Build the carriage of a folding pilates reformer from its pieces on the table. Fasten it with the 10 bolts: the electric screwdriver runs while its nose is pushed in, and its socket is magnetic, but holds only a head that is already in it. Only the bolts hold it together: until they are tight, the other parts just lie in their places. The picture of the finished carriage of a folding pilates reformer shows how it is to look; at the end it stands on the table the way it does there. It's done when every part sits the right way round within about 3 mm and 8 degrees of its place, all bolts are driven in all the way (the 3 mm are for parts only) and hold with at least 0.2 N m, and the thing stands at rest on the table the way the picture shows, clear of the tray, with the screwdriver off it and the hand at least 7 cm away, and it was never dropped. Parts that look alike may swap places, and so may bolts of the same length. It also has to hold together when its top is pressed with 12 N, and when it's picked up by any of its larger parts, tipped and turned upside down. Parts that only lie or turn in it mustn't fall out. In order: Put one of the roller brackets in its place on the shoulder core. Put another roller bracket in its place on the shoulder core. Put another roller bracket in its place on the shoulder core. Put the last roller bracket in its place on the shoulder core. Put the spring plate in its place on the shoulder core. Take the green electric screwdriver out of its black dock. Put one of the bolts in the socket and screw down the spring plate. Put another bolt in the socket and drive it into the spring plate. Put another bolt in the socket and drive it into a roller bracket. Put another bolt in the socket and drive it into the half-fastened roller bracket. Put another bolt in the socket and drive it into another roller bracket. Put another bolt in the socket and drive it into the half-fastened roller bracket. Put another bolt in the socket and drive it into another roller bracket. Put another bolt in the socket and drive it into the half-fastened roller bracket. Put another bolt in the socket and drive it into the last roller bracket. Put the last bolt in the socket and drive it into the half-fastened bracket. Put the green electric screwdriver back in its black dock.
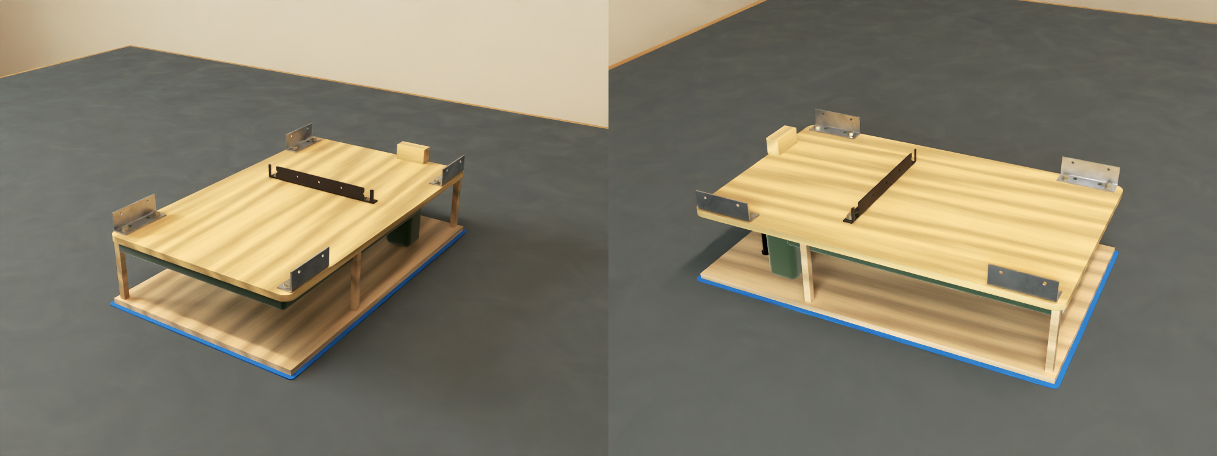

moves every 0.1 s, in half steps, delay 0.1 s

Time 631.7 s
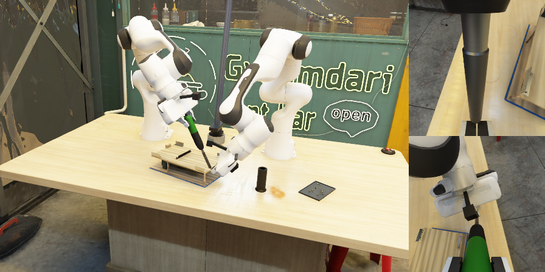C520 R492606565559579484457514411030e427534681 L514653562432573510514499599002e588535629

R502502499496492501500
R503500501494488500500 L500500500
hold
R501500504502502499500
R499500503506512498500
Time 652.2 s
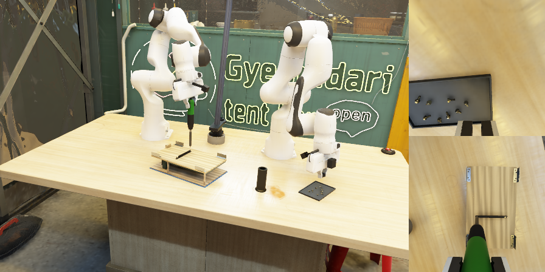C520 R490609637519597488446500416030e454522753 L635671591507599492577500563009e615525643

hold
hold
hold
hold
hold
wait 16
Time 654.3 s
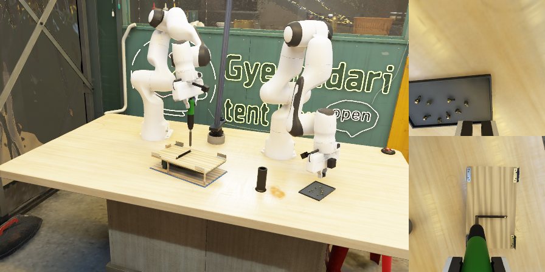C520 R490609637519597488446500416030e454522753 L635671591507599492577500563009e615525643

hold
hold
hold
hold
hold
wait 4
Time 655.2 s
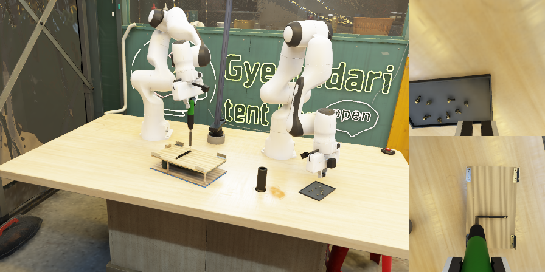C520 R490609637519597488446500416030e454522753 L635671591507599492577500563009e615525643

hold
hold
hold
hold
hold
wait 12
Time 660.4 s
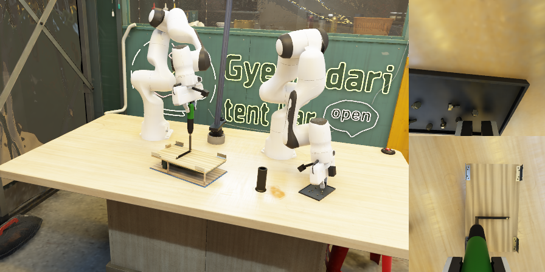C520 R490614637519597488446500416030e454522751 L636679584518598487562499579009e605534627

R500504500 L500502500
L502502499
hold
L500502500
L500502500
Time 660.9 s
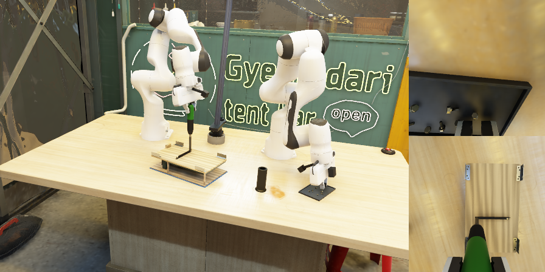C520 R490615637519597488446500416030e454521750 L636680584518598487562499579009e606535626

L500504500
hold
L500500500
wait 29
R501500502 L500500500500498500491
R501500504
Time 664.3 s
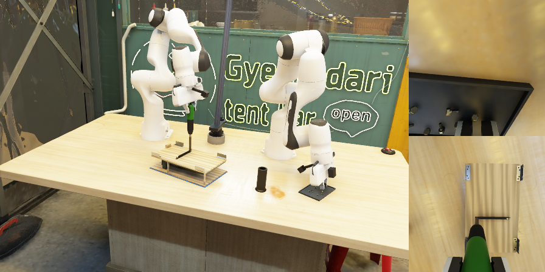C520 R490615637519597488446500416030e454521750 L636680584518598487562499579009e606535625

R504500505
hold
R500500500
R496502495
R493500492 L500498500
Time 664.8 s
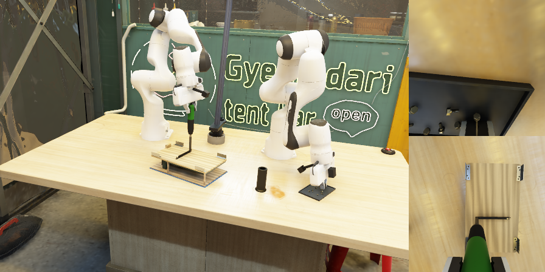C520 R491615638519597487446499416030e454522751 L636680584518598487561499579002e606535625

R495500491 L500494500
L497488499
R501500502 L492480496499500503500
R505502507 L481472494499498504500
R505500507 L469464490502496506500
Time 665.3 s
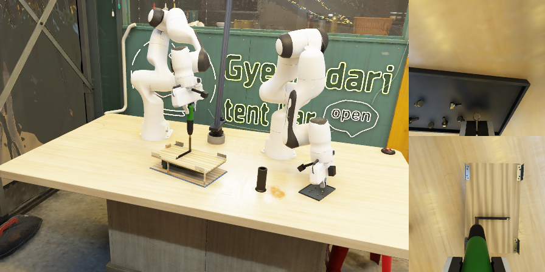C520 R490616637520597489446501416030e454521749 L635678584517598487561500579002e606533628

L456456484503494509500
R497500499 L443450478503494514500
R496500495 L430448476504492516500
R495502493 L420448472504490518500
R499502498 L414446469505490519500
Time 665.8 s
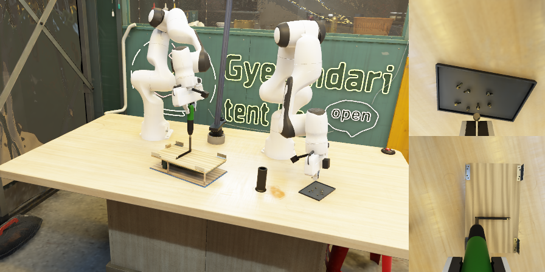C520 R490616637520597488446501416030e454521749 L622667579509599489556504583002e606524642

R501502504 L414446469506490521500
R504502505 L413448472507490521500
L412448474507490521500
R500502500 L409448478507490519500
R497504499 L408452482507490519500
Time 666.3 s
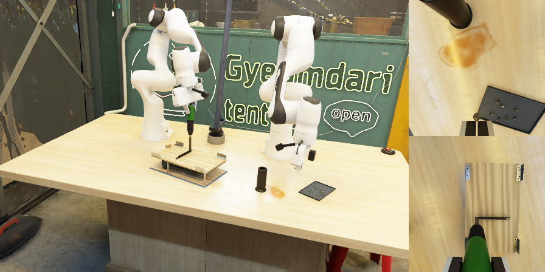C520 R490616637519597487446500416030e454521750 L600653572492600495546508588002e605520654

L410458486507490521500
R500506500 L409464488507490521500
R500508500 L407474491507490521500
R500508500 L404488494507490521500
R500508500 L403500497509488520500
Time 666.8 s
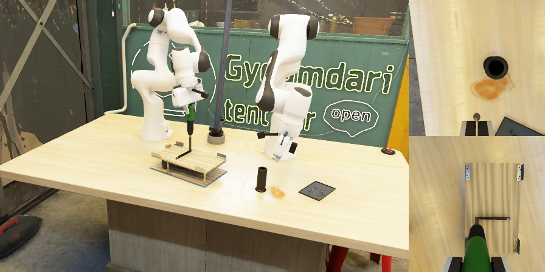C520 R490616637519597488446500416030e454521749 L575642568475597499535510593002e602519657

R500508500 L401510497509488520500
R500508500 L401514495509490520500
L399516492509490520500
L400518489511490519500
R500508500 L402520487511490519500e459524457
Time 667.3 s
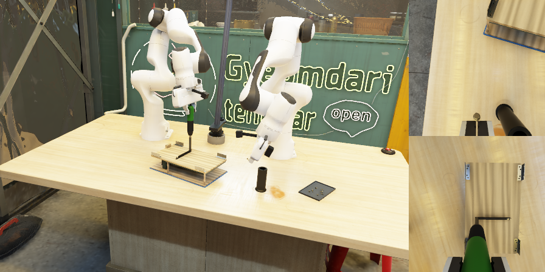C520 R490616637519597488446500416030e454521749 L549644566458591504524507597002e595522649

L405520485509490518500
L410518486508492516500
L419518489507492514500
L431520491506494511500
L447522494503496508500
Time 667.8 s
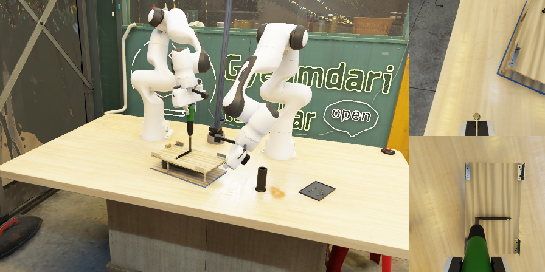C520 R490617637519597488446500416030e454521748 L524649563444583508515500599002e585529639

R500508500 L463520496502498506500
L478516497
R500508500 L489510498
L494506500
R500508500
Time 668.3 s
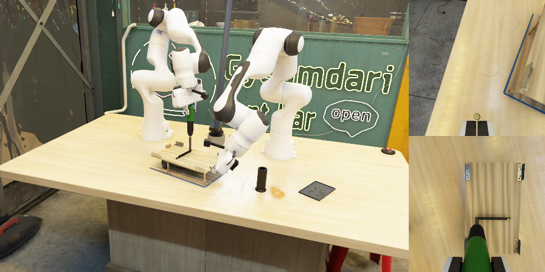C520 R490617637519597488446501416030e454521748 L514653562441580509513499599002e581533634

hold
hold
hold
hold
hold
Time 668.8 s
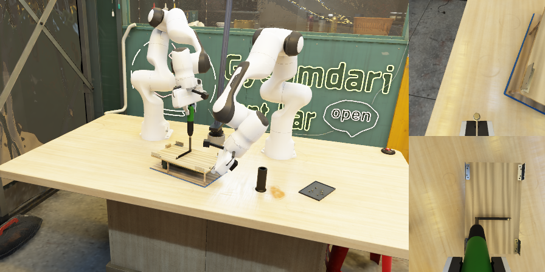C520 R490617637519597488446501416030e454521748 L514653562441580509513499599002e581534634

R500508500
hold
R500508500
hold
R500508500
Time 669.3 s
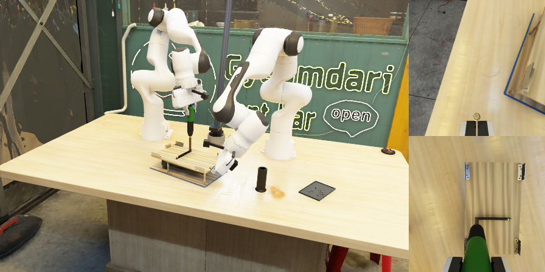C520 R490617637519597488446501416030e454521748 L514653562441580509513499599002e581534634

hold
hold
hold
hold
hold
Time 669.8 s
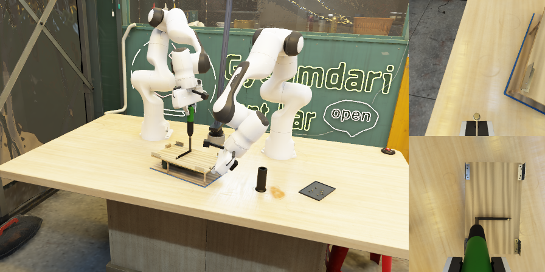C520 R490617637519597488446501416030e454521748 L514653562441580509513499599002e581534634

hold
hold
R500508500
hold
hold
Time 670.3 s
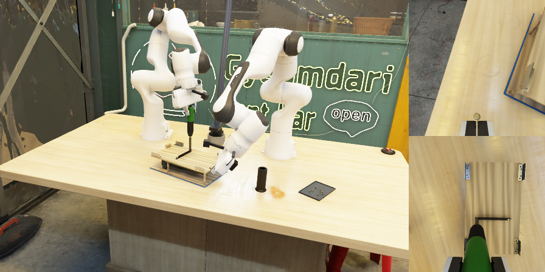C520 R490617637519597488446501416030e453521748 L514653562441580509513499599002e581534634

hold
hold
hold
hold
hold
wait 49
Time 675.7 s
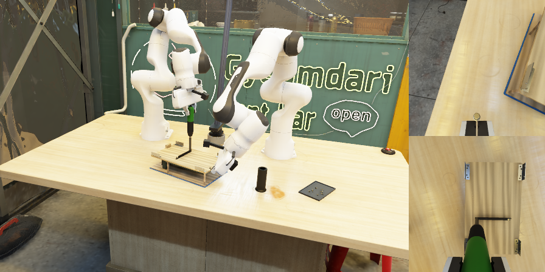C520 R490617637519597488446501416030e454521748 L514653562441580509513499599002e581534634

hold
hold
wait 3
R501504502
R499500503
R499496503
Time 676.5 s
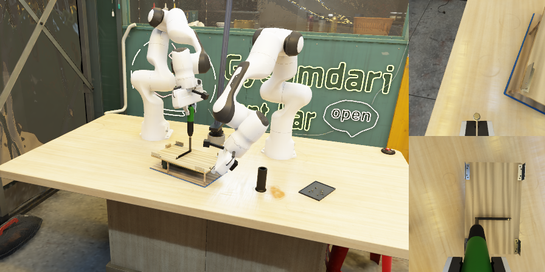C520 R490617637519597488446501416030e454521748 L514653562441580509513499599002e581534634

R498490501
R498478501
R498464494499498498500
R498460482499494496500
R497466467497490492500
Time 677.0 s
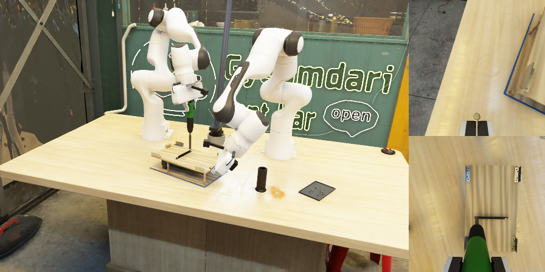C520 R490612637521597487447500415030e453522751 L514653562441580509513499599002e581534634

R497468450495486487500
R497470433494484483500
R497476414493482481500
R499482403493480479500
R497484397492478477500
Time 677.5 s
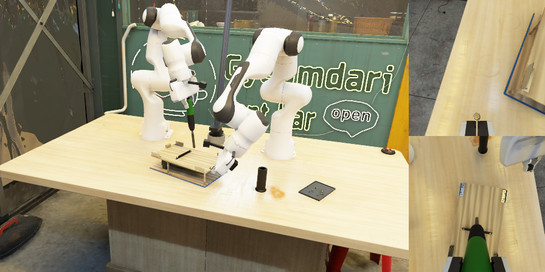C520 R489605620535593487460502408030e449518738 L514653562441580509513499599002e581534634

R499484396490480478500
R498484394491482480500
R499484396494484483500
R497484397495486485500
R499486398495488485500
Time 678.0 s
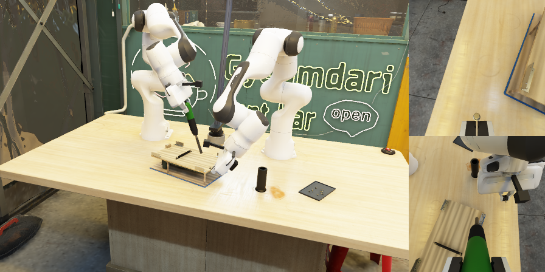C520 R489601595550586490477502403030e440520710 L514653562441580509513499599002e581534634

R501490402495490487500
R504494411496492489500
R508496427495494491500
R510500445495496493500e484532450
R510504462
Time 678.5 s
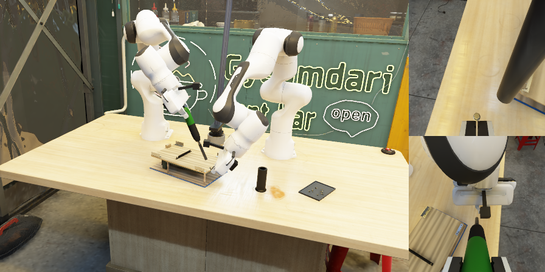C520 R489600571559580492486501401030e434529687 L514653562441580509513499599002e581534634

R509508478
R510504492499500498500
R506502498
hold
hold
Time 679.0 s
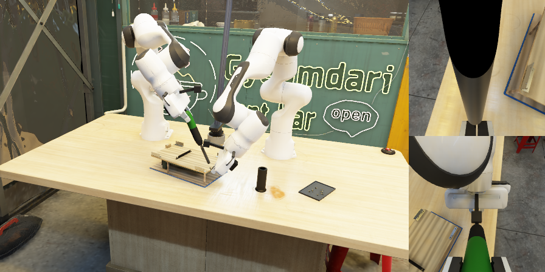C520 R491601565561579492487500401030e433533682 L514653562441580509513499599002e581534634

hold
hold
hold
R500498500499500498500
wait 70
R500500500500502500500
R500502500502506499500
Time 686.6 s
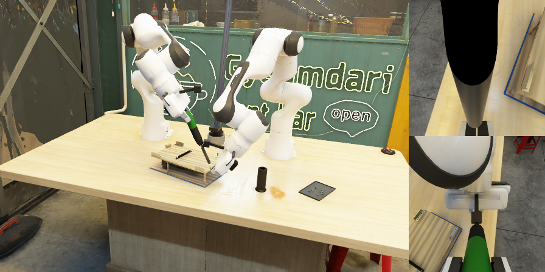C520 R491601565561579492487500401030e433533682 L514653562441580509513499599002e581534634

R500504500506514498500
R500506500510520498500
R500508500512526498500
R501508502512528498500
R498508501512526498500
